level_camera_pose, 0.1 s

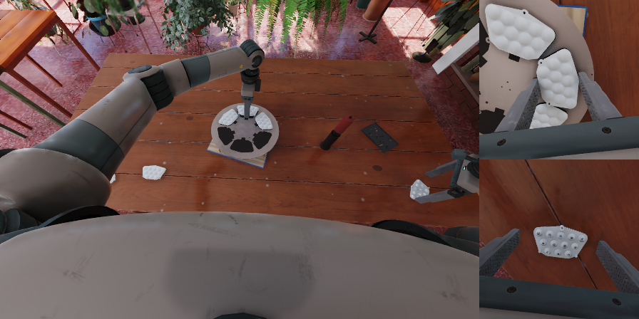R 734 657 196, 0 100 0, 64 0 77, 128. L 37 622 561, 0 100 1, 14 -1 99, 64. Base. Camera 704, 0 90 43, 100 0 0
R683664299500600500564500577128 L509655390500600501514499599064 B500500500

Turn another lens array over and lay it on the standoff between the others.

R684669299 L509657390500600501514499599054
